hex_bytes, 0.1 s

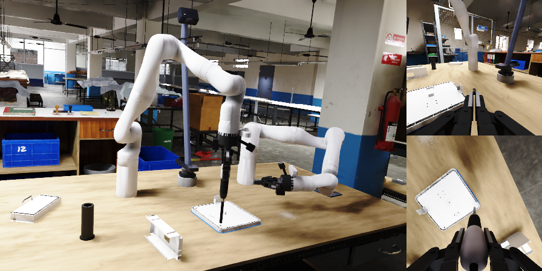R 106 329 1133, 1 100 1, -3 1 -100, 34. L 284 443 1414, -100 5 3, 3 0 100, 3. Camera 551, 1 18 98, 100 -8 0

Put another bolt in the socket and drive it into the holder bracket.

800800800800800800FFF800800800800800800F56
